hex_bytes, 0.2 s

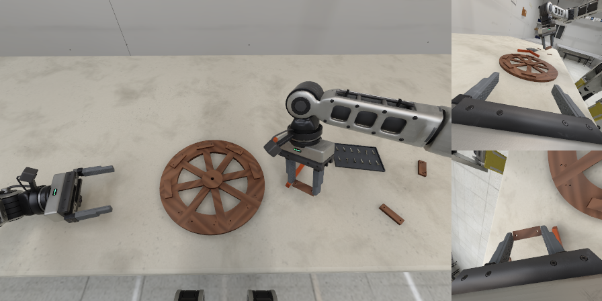R 191 447 236, 17 90 -40, -61 41 68, 57. L -308 483 241, 96 11 27, 27 0 -96, 109. Base. Head 0 53. Camera 547, 0 80 60, 100 0 0

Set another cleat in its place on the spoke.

8B18AF83387378150393C80080080080080080002A800800800800800
